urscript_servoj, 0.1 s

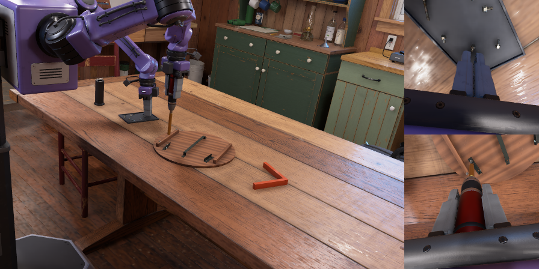R joints 131 43 44 113 -45 -79 -113, 465 -197 212, 0 0 -100, 15 -99 0, 31. L joints 98 14 47 77 -56 -55 18, 556 83 28, 6 -7 -100, 76 65 0, 6. Torso joints 758. Base. Camera -372 -1288 639, 62 68 -38, 76 -63 12
servoj([2.2780, 0.7494, 0.7712, 1.9636, -0.7890, -1.3801, -1.9791]) # right
rq_move(171) # right
servoj([1.7051, 0.2522, 0.8151, 1.3448, -0.9786, -0.9543, 0.3130]) # left
rq_move(239) # left
set_torso([0.758])
set_base([0.000, 0.000, 0.0000])

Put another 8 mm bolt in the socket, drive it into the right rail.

servoj([2.2799, 0.7494, 0.7718, 1.9641, -0.7868, -1.3818, -1.9783]) # right
rq_move(255) # right
servoj([1.7057, 0.2553, 0.8147, 1.3489, -0.9879, -0.9395, 0.3113]) # left
rq_move(233) # left
set_base([0.000, 0.000, -0.0001])
